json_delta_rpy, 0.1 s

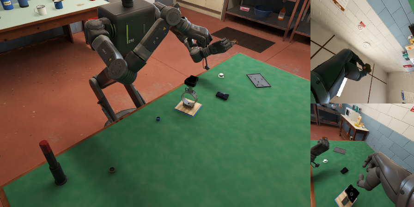R 482 65 354, -3 34 -94, 75 63 21, 13, tips 17 27 106, 17 67 108, 6 44 74, -10 40 66, -21 39 59. L 427 454 232, 25 92 31, -83 37 -42, 4, tips 16 -33 124, 16 -59 126, 7 -45 63, -10 -43 56, -22 -42 51. Base. Camera 1071 -754 835, -57 52 -64, 67 74 0

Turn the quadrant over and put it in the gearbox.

{"right": {"position": {"x": -1.5, "y": 12.8, "z": 1.6}, "rotation": {"roll": -0.6, "pitch": 0.7, "yaw": 1.7}}, "left": {"position": {"x": 4.8, "y": -17.1, "z": 3.8}, "rotation": {"roll": 3.2, "pitch": 0.6, "yaw": -1.0}, "grip": 0.00}}
